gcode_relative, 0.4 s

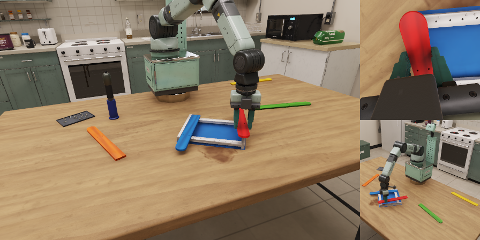R 572 90 68, 0 0 -100, -47 -88 0, 37. Camera 1168 -337 431, -86 28 -43, 32 95 -4

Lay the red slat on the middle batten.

G91 G1 X40.2 Y-48.3 Z-14.4 A0.0 B0.0 C-5.0 S27.3
